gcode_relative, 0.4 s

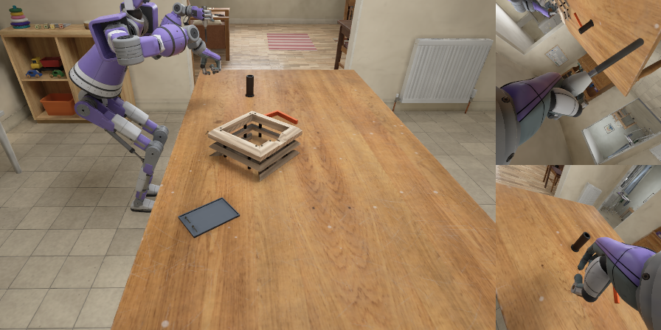R 482 -190 144, 0 0 -100, 85 52 0, 3, tips 17 34 106, 18 60 108, 6 44 74, -10 40 66. L 468 449 297, 96 28 -6, -28 96 3, 0, tips 35 -64 103, 20 -38 68, 5 -37 68, -9 -33 63. Base. Camera 604 -1684 638, 3 83 -56, 100 -3 1

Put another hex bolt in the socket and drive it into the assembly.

M100 (base) 0.1 11.9 0.0
